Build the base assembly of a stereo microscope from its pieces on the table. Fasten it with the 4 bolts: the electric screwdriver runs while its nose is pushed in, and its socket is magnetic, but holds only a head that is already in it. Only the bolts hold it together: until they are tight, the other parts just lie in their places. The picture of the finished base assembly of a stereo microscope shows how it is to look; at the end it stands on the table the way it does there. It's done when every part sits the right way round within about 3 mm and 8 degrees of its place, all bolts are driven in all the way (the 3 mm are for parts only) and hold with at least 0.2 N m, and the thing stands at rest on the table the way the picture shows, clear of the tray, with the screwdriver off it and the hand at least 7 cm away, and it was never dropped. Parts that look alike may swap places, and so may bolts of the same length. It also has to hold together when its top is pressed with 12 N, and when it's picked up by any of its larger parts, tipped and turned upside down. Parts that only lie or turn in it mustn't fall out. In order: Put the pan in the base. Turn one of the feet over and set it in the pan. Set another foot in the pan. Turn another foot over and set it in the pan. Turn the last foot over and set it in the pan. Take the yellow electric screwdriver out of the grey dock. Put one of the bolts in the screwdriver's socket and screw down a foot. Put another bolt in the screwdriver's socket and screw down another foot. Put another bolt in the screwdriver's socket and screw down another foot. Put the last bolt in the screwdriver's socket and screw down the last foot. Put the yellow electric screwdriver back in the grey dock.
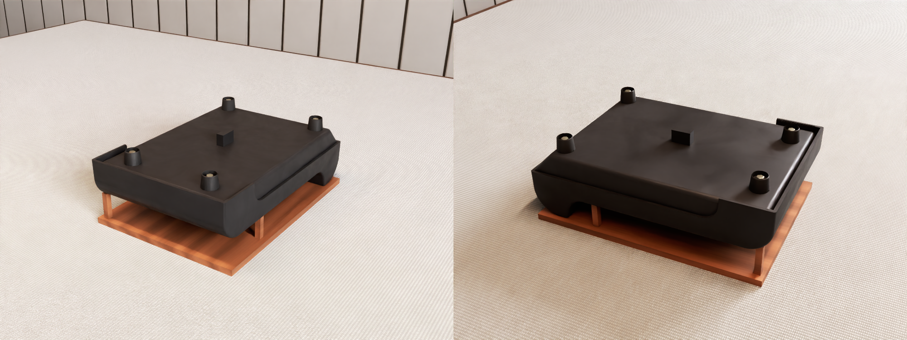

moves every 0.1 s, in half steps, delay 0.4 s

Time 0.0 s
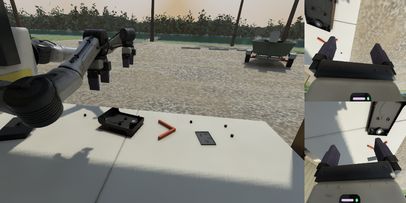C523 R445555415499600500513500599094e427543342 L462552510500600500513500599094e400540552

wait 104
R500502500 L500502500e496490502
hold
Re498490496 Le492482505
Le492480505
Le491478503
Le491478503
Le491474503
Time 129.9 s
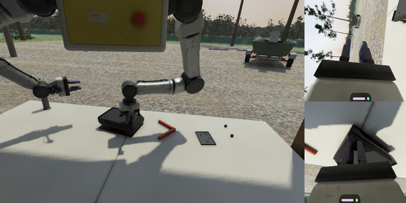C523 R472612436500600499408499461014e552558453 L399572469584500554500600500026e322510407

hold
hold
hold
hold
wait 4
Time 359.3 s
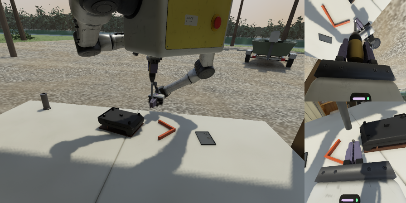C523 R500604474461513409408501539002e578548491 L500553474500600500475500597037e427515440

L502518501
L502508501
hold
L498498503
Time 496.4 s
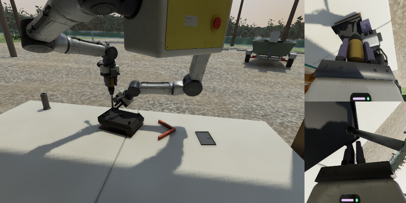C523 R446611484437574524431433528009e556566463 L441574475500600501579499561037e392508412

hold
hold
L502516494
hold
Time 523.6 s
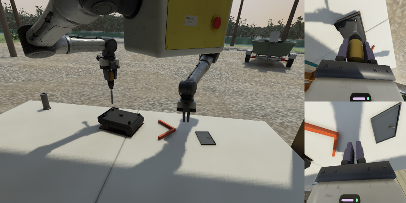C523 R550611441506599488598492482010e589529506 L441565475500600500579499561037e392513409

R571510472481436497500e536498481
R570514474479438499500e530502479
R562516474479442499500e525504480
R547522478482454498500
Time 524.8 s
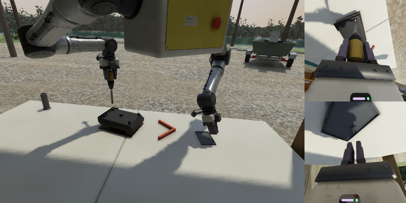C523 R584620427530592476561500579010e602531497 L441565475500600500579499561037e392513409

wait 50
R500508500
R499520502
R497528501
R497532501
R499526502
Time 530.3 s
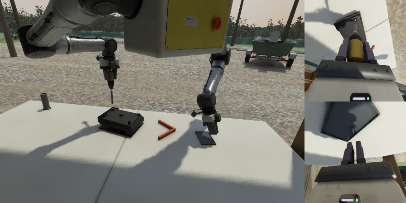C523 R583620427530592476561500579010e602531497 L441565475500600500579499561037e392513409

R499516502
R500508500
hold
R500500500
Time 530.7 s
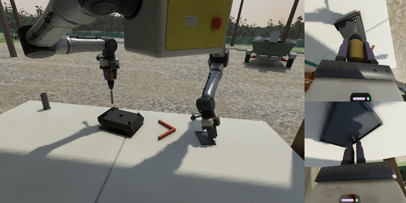C523 R583627428530592476561500579010e600534496 L441565475500600500579499561037e392513409

R500500500500500500497
hold
hold
hold
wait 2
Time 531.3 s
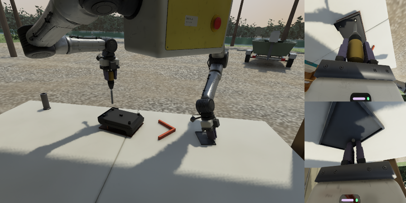C523 R583628428530592476561500579010e599535496 L441565475500600500579499561037e392513409

hold
hold
hold
hold
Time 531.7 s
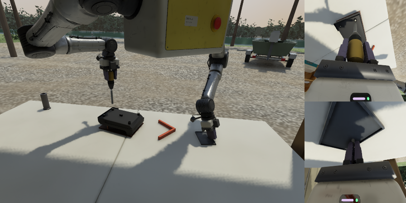C523 R583628428530592476561500579003e599535496 L441565475500600500579499561037e392513409

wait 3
R499500502
R496500502501506503500
R493502500504518505500
R491502499507532507500
R489502498511542509500
R489502498512548510500
R489502498515550510500
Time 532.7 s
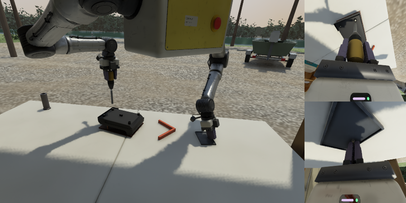C523 R583628428528593476564500577003e599535496 L441565475500600500579499561037e392513409

R488502500514550507500
R488504500516544508500
R492506502521534509500
R496506499523524508500
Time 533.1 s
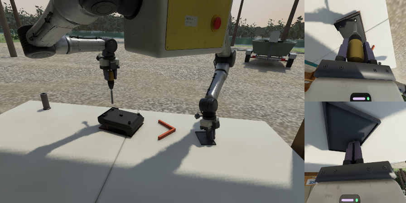C523 R580629427514596477585500552003e607533492 L441565475501600500579499561037e392513409

R497506501520510506500
R499506502515502503500
R499504502508500503500
R500504500502498501495
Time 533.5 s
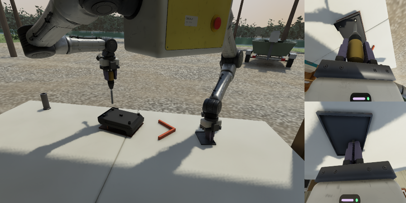C523 R578630427503599488597499524003e614533486 L441565475501600500579499561037e392513409

hold
hold
R500502500500500500500
hold
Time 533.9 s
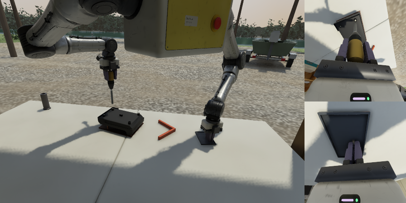C523 R578630427500600498598500521003e615535482 L441565475500600500579499561037e392513409

hold
hold
hold
hold
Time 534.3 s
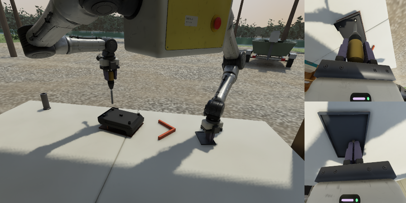C523 R578630427500600498598500522002e615535481 L441565475500600500579499561037e392513409

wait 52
R499498502 L504494501
R499492502 L512488500
R491480506502496504500 L526482500
R477466514507490512500 L545474501
R456460526512484522500 L559470501
R434462543517476533500 L569470500
R417466554523472539500 L573474498
R408470557528470542500 L577476500
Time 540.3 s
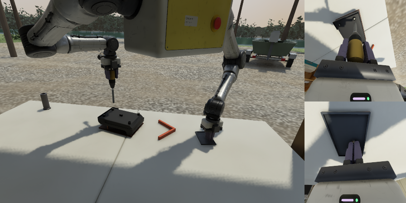C523 R577628428499600498597501523002e616533482 L444563475500600501579499561037e393513411

R403474556531468544500 L578478498
R403476556534470543500 L578478498
R403476556538472541500 L578480498
R404476559539474540500e473514511 L578480501
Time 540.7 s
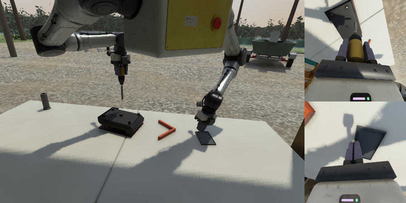C523 R564620436477597509590518540002e617530485 L459557475500600500579499561037e399513418

R404476559541476539500 L578482501
R404474559544478538500 L578484501
R403474556545482537500 L575490499
R406476556546484535500e454530508 L565496499
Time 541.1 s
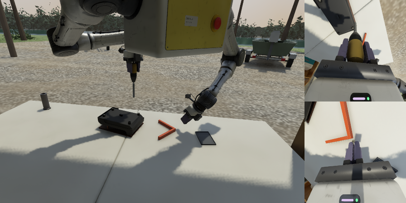C523 R543614449444580522570530565002e615531487 L476553474500600500579500561037e409513428

R410478554546488532500 L545502501
R415478550544490531500 L526510500
R433482537536494526500 L513514499
R455490525522496517500 L506510499
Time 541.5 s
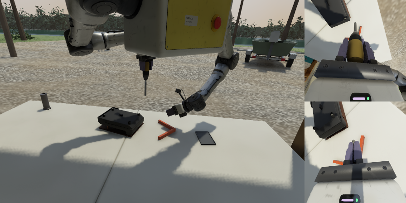C523 R522609462420551533549523584002e607535489 L493550474500600500579500561037e421514437

R476494515513498509500 L503504499
R491498506
hold
hold
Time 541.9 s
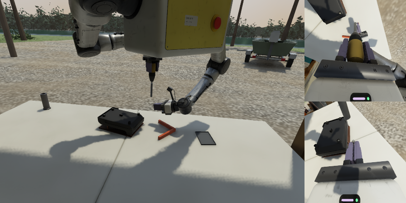C523 R503604472409520537539504592002e597542489 L500552474500600500579500561037e427515439

hold
hold
hold
hold
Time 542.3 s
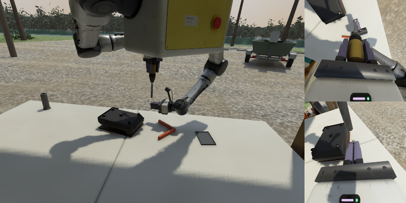C523 R500604474408514537538500593002e594543489 L500553474500600500579500561037e427516439

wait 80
L499500502
L499510502
L500520500
L501526498
L502528501
L502518501
R500498500 L502506501
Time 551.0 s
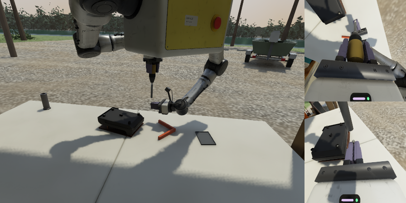C523 R500604474408514537538500593002e594543489 L500554474500600500579499561037e427516439

L499502502
L496500502
L496500499
L495500497
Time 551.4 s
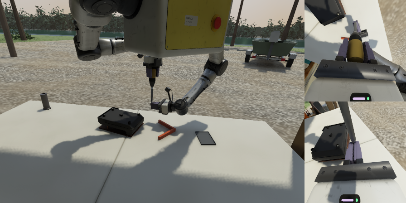C523 R500604474408514537538500593002e594543489 L501559474500600500579500561037e428519438

L499500494
L502502497
L504502501
L505502503
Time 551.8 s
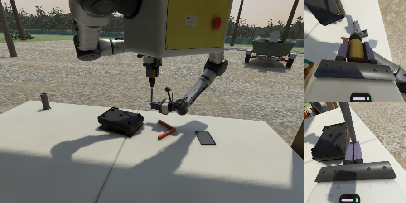C523 R500604474408514537538500593002e594543489 L500560474501600500579499561037e427519438

L502502504
L498502503
L496502502
L496502499
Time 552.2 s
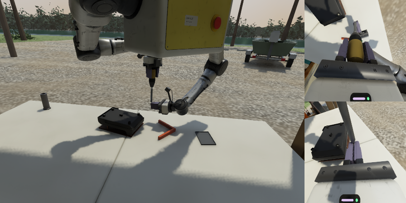C523 R500604474408514537538500593002e595543489 L500560474500600500579500561037e427519438

L499502497
R500498500 L502502497
L503502499
L503502502
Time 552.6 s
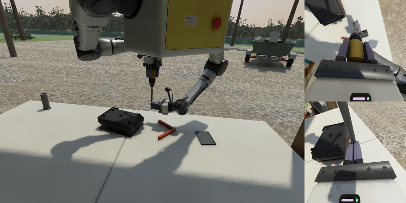C523 R500604474408514537538500593002e594543489 L500560474500600500579500561037e427519438

L501502503
L498502503
hold
hold
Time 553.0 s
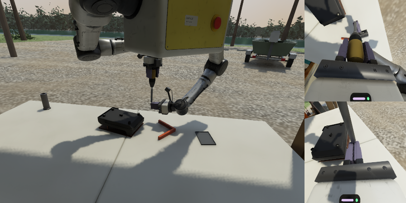C523 R500604474408514537538500593002e594543489 L500560474500600500579500561037e427519438

hold
hold
hold
hold
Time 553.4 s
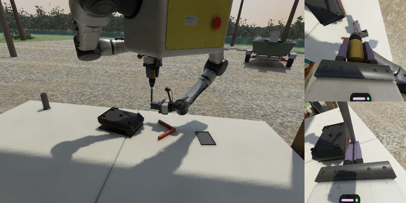C523 R500604474408514537538500593002e594543489 L500560474500600500579500561037e428519438

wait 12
L500502500500484500500
L500500500502458501500
L501500498502434501500
L500502500500416500500
L500502500501408498500e504512493
L500502500500408500500e502506497
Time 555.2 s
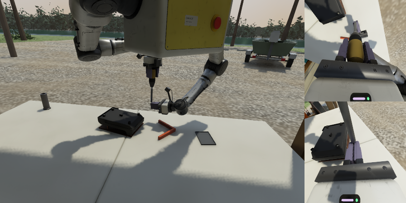C523 R500604474408514537538500593002e594543489 L500560474500600500573500568037e428519438

L499500502500412500500e499496502
L499502502500418500500
L499502502500440500500
L500502500500472500500
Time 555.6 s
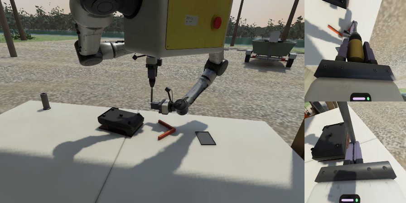C523 R500604474408514537538500593001e594543489 L500560474500600500519500598037e429524436

L500502500500492500500
hold
hold
hold
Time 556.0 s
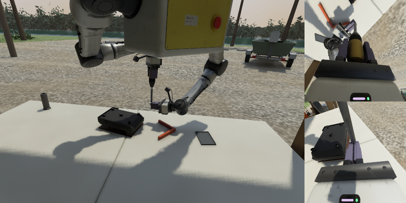C523 R500604474408514537538500593002e594543489 L500560474500600500467500595037e430525435

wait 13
L500502500500502500500
L500502500500524500500
L500502500500552500500
L500500500500574500500
L500500500500586500500
L501502498500590500500
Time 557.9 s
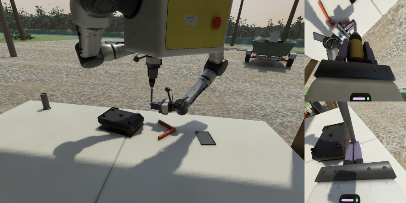C523 R500604474408514537538500593002e594543489 L500560474500600500466500594037e430526435

L501502498500592500500
L500500500500586500500
L500500500500578500500
L500502500500550500500
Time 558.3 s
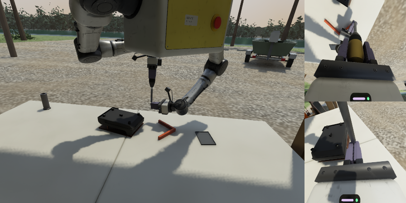C523 R500604474408514537538500593002e594543489 L500560474500600500517500599037e428520437

L500502500500520500500
hold
hold
hold
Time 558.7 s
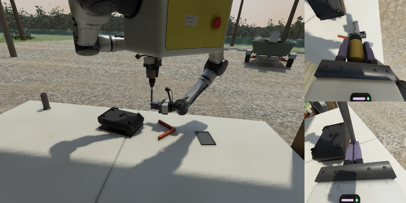C523 R500604474408514537538500593001e594543489 L500560474500600500573500568037e426513440

hold
hold
hold
hold
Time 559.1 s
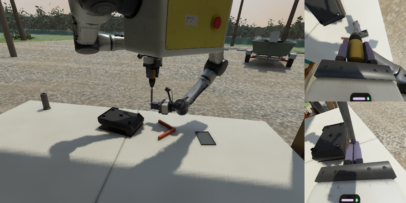C523 R500604474408514537538500593001e594543489 L500560474500600500579500561037e426512440

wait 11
L500500500500482500500
L500500500500454500500
L500500500500430500500
L500502500500416500500
L499502502500408500500
L501498503500408500500
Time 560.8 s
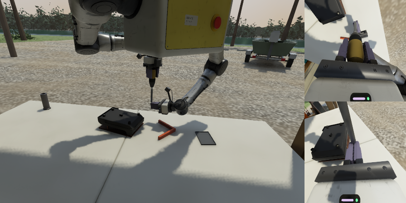C523 R500604474408514537538500593001e594543489 L500560474500600500573500569037e426513440

L501498503500412500500
L500498500500420500500
L500500500500444500500
L500500500498474499500
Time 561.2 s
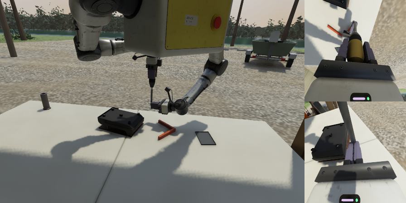C523 R500604474408514537538500593002e594543489 L500560474500600500517500599037e428519438

hold
L500498500500500500500
hold
hold
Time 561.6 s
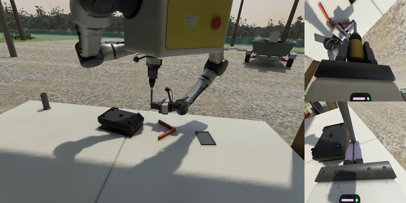C523 R500604474408514537538500593001e594543489 L500560474500600500467500594037e430525435

hold
hold
hold
hold
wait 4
